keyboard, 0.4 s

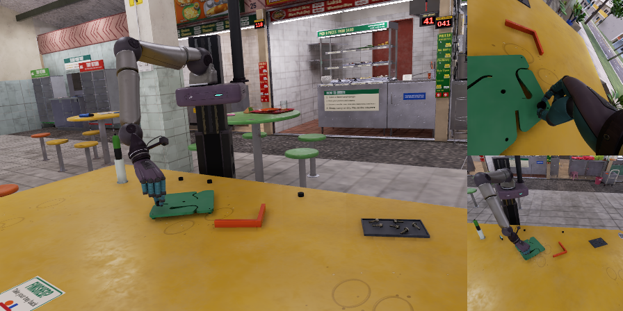R -268 374 1096, 0 100 0, 60 0 -80, 7, tips 16 31 124, 16 62 126, 7 44 67, -10 41 59, -21 41 54. Base. Camera 421, -2 22 98, 100 8 0

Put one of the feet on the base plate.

> f1 x7
